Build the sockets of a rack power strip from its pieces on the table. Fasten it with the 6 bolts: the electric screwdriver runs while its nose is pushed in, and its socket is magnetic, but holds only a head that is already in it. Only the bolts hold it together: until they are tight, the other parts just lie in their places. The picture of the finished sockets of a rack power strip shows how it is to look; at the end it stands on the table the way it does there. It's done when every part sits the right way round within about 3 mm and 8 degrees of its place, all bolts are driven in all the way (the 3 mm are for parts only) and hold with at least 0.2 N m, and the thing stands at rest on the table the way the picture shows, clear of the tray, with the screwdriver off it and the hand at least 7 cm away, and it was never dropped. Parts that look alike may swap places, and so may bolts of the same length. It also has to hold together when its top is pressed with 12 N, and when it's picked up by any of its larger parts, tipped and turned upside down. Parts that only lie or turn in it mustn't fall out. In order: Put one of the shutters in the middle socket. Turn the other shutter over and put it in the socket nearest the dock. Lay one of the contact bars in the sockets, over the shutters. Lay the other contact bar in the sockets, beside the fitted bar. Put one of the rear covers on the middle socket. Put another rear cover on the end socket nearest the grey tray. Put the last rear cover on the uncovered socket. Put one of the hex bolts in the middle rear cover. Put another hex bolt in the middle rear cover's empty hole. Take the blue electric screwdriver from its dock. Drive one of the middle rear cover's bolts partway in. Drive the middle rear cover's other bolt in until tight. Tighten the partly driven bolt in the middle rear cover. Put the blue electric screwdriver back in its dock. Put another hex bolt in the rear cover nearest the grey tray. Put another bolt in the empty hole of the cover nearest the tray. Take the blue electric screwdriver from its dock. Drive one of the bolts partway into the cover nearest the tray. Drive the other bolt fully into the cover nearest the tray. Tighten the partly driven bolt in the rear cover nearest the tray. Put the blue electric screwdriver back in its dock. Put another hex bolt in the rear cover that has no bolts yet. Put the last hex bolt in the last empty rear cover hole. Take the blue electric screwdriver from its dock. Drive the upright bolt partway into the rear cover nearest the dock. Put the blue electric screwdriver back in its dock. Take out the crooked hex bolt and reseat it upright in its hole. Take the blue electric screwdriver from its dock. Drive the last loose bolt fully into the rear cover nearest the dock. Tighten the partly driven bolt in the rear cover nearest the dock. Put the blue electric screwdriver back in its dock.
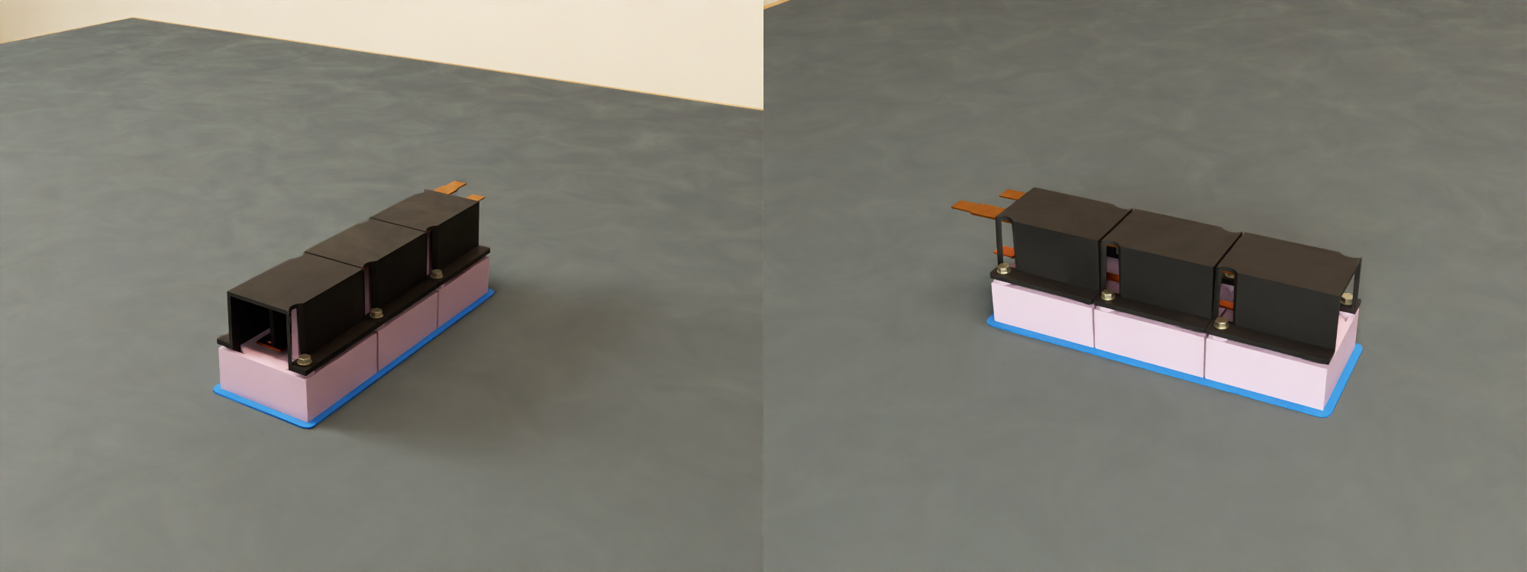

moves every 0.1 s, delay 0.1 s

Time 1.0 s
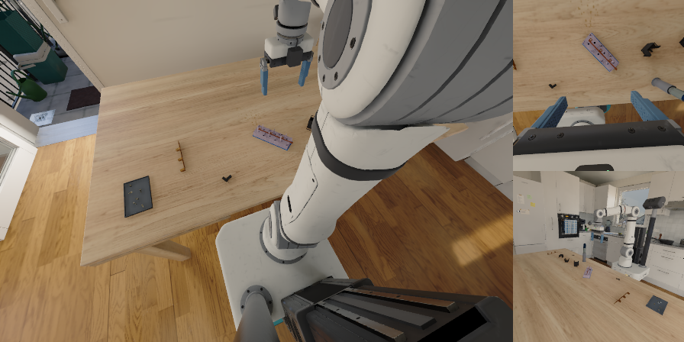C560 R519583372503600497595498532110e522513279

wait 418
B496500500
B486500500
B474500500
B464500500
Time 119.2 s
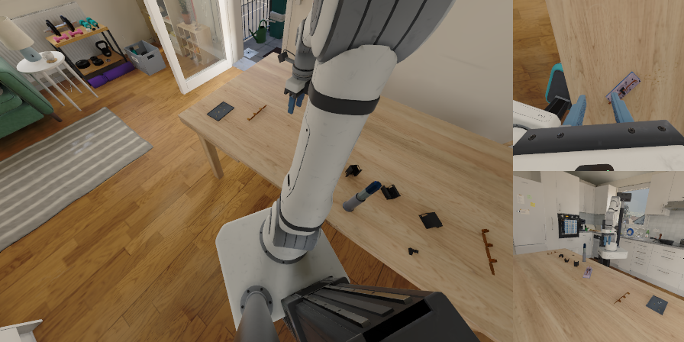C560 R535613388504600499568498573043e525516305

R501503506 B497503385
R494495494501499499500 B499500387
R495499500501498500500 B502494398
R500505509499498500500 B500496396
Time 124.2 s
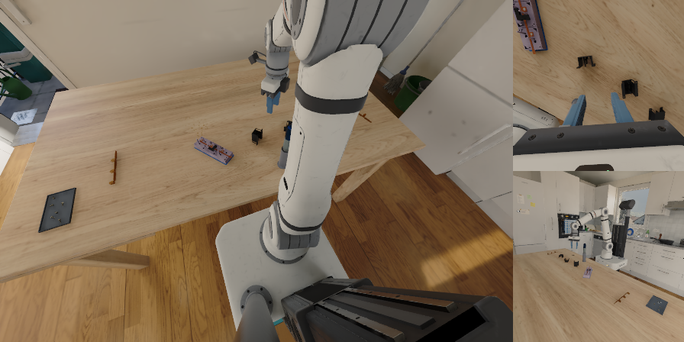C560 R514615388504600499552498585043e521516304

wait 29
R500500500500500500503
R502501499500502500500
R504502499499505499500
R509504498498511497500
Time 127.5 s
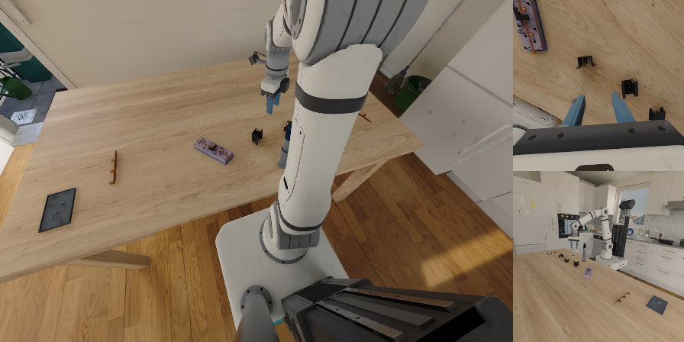C560 R514615388504600499553498585046e521516304

R514507498497518496500
R518508497497523495500
R520508497497526494500
R520509496497527493500
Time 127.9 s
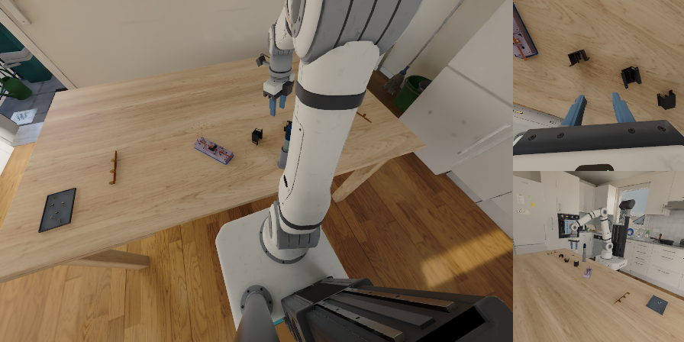C560 R520618387509599494572498570046e521517307

R519510496497527493500
R520510496497527492500
R521509496498527491500
R521510496499527491500
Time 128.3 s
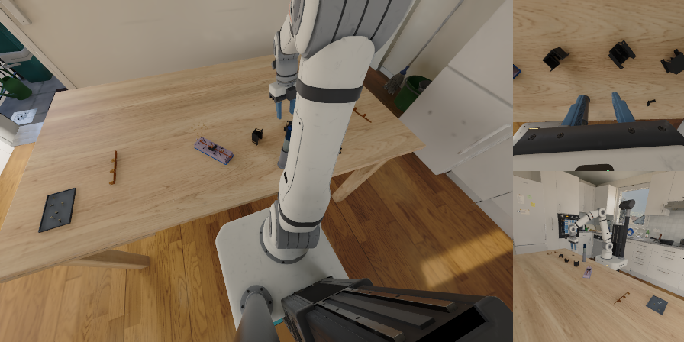C560 R528622386515598485593492537046e522518311

R521510496499527491500
R521510496499526490500
R521510497499526490500
R521510497500526489500
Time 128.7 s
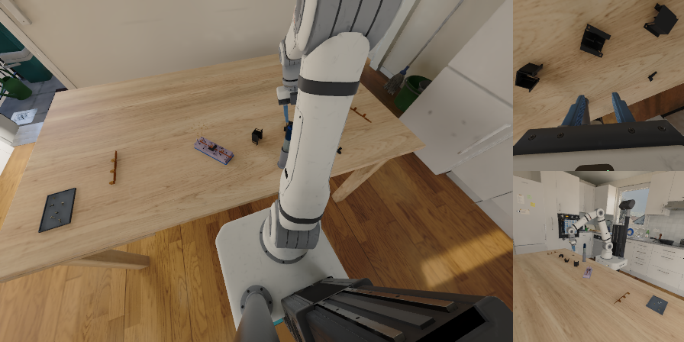C560 R538626384520595477598479499046e524520317

R522510497500526488500
R520510496501526488500
R520509497502526488500
R520509496502525487500
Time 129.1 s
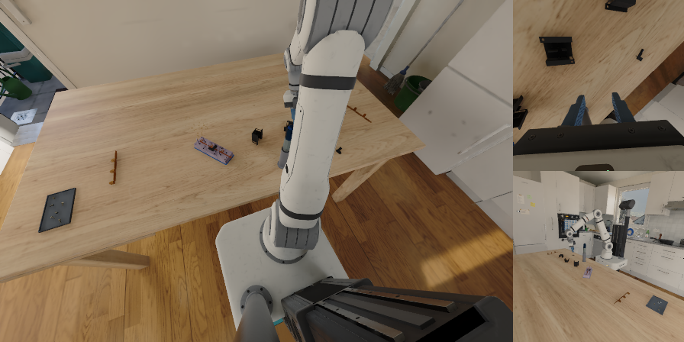C560 R547631383525591468585464462046e526523323

R520510496502525486500
R521510496502524486500
R522509496503524486500
R521509496503524485500
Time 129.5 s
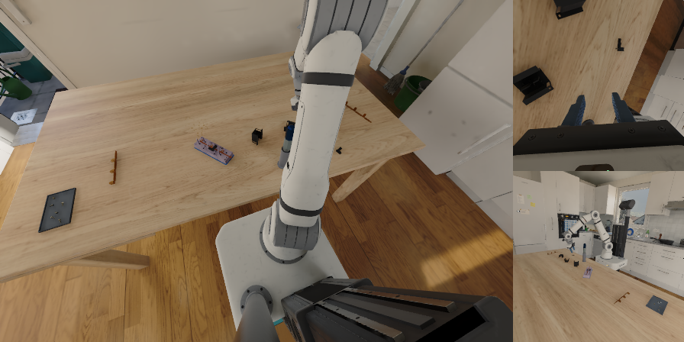C560 R556635381529587461557451434046e529526329

R521509496503524484500
R521509497504523484500
R521509497504522484500
R520509496505522483500
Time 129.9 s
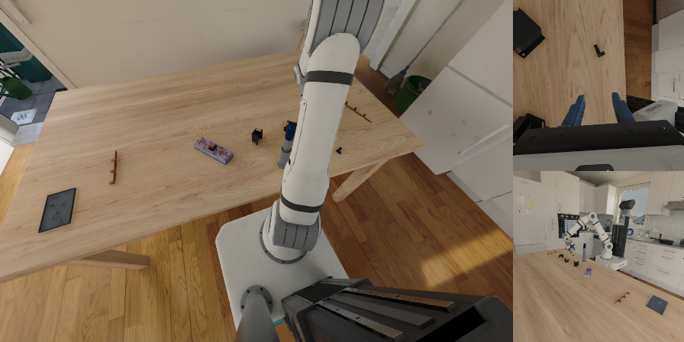C560 R565638379533582454519446418046e532530335

R520511496505522482500
R521510496506521482500
R522510496506521482500
R521509497506521481500
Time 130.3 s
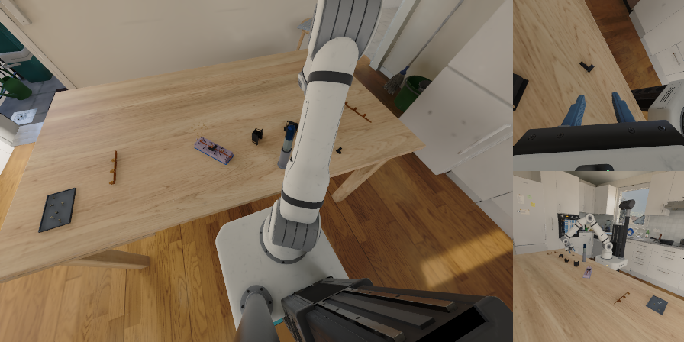C560 R574642378538577448479453414046e536535340

R521509497506520481500
R521509497507519481500
R521509496508518480500
R519508496507517481500
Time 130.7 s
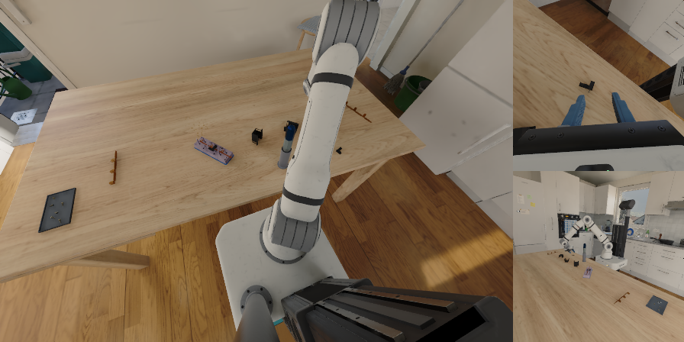C560 R583646376542571443443472423046e540541346

R518508497507516482500
R515507498506513485500
R509505498504508490500
R505502499502504495500
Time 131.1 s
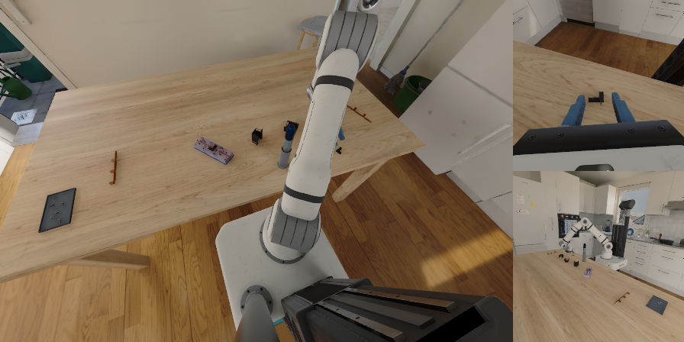C560 R590650374546566440422496437046e544546350

hold
hold
hold
hold
hold
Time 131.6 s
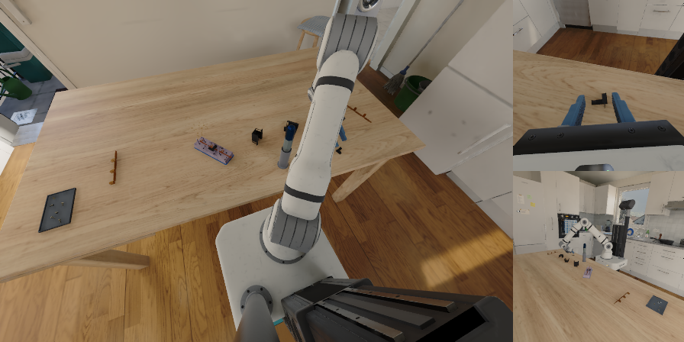C560 R592650374546565440420501440046e544547350

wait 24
R500501499
R501503499
R503506498
R504509496500501499500
R504511495
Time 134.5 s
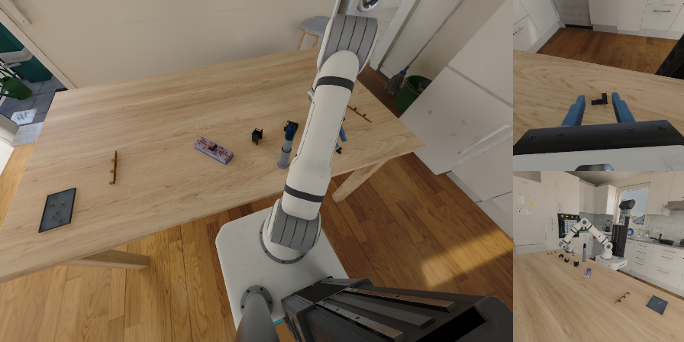C560 R592651374546565440420501440046e545547351

R503511496
R502509497
R501506498
R501504499
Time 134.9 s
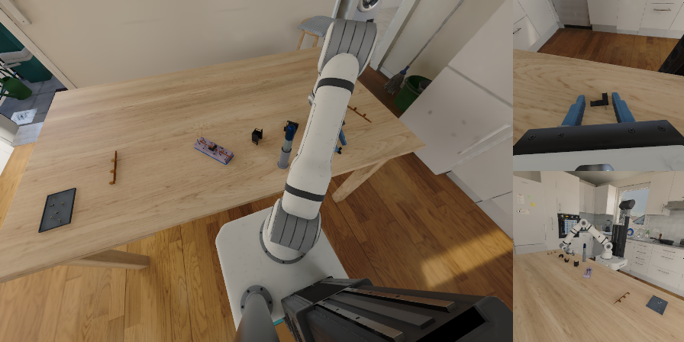C560 R593656372546564439420502440046e546549352

hold
hold
R500499499500500500497
hold
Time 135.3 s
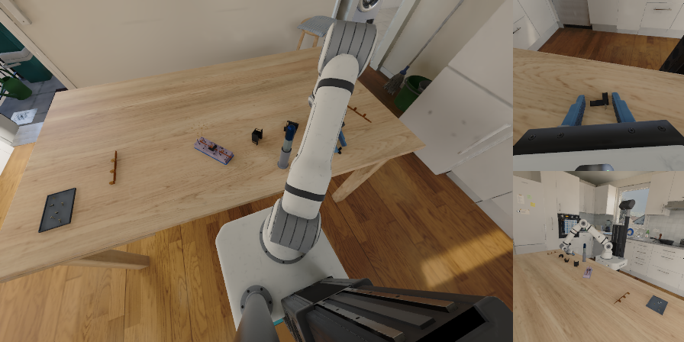C560 R594657372547564439420502440046e547550353

R500500500
R500500500500500500497
R500500500
R500500500500500500497
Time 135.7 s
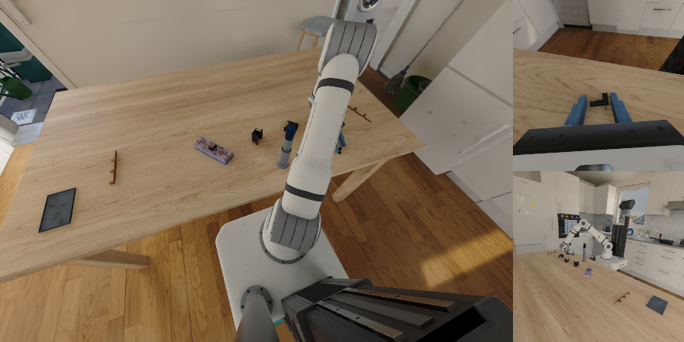C560 R594657372547564439420502440040e547550353

hold
R500500500500500500497
hold
R500500500500500500497
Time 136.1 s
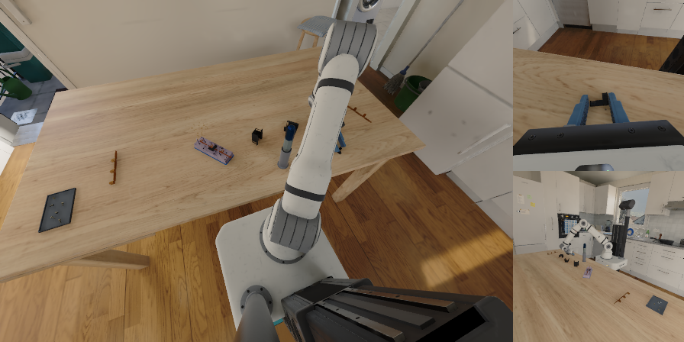C560 R594657372547564439420502440034e547550353

hold
R500500500500500500497
hold
R500500500500500500497
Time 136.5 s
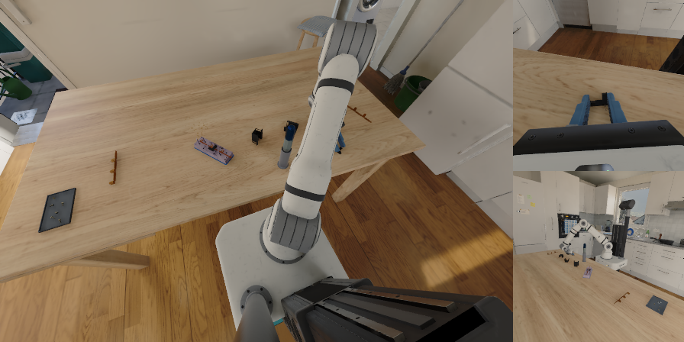C560 R594657372547564439420502440029e547550353

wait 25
R500499500
R500497500
R500495500
R499492500501500501500
R498489500503500503500
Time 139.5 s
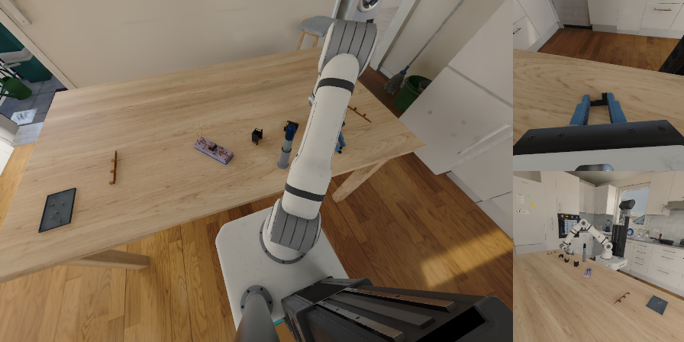C560 R594656372547564439420502440029e547549352

R495488500506499506500
R492490500510499509500
R488493501515499513500
R486495502518499517500
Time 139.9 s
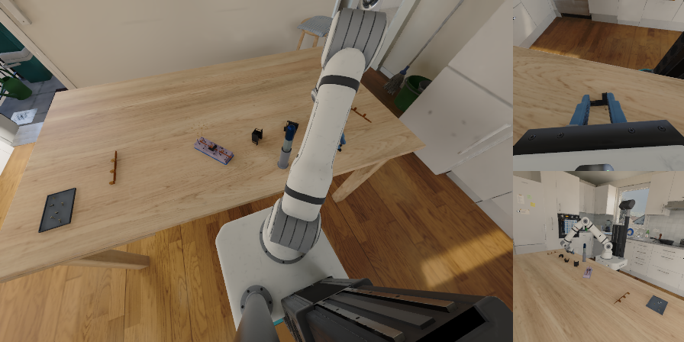C560 R592652372542573445420500440029e546543346

R483497502519498518500
R482498502520498519500
R482499502520498519500
R483499502520498519500
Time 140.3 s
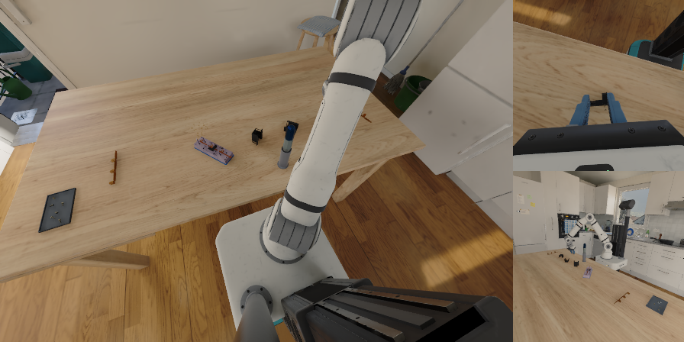C560 R585651372521593469422497437029e545531332

R482499503521499519500
R482499503521499519500
R482499503520498519500
R482500503520498519500
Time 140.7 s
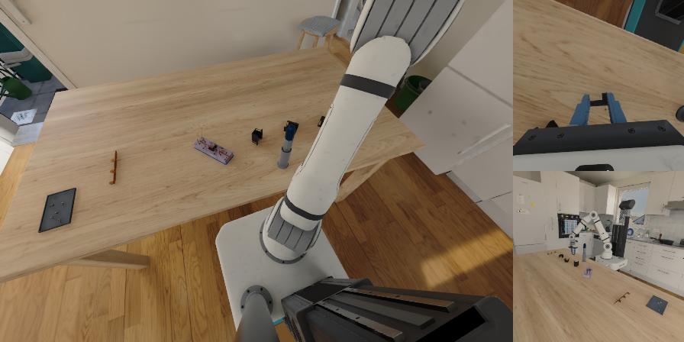C560 R578651373495600499425496434029e546525321

R482500503520498519500
R482500503521498519500
R482500503521498520500
R482500502521498520500
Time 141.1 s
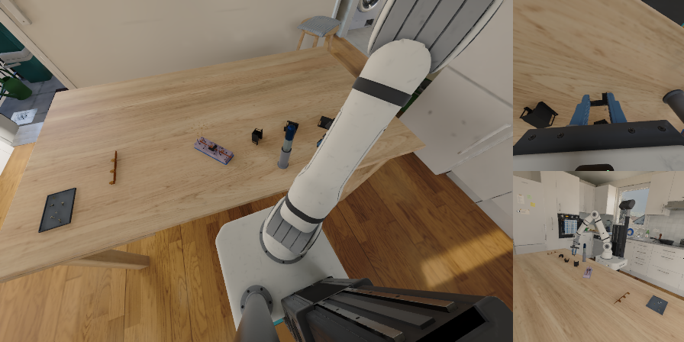C560 R570651374469591526428496430029e551524315

R482501503520498519500
R482501503520498519500
R483502503520498519500
R485503501519498518500
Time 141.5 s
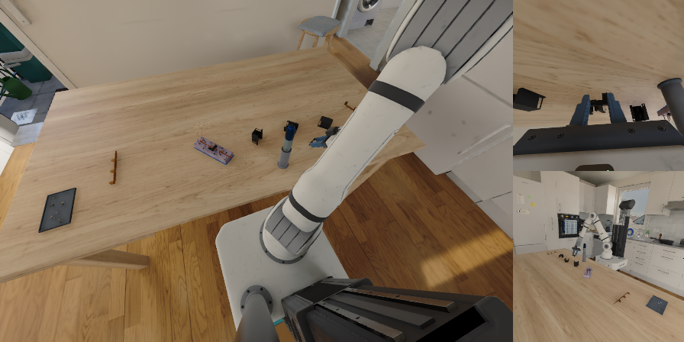C560 R563652375445568549431497427029e561528317

R489506500516499514500
R492508500512500510500
R495510500507500506500
R497511499504499504500
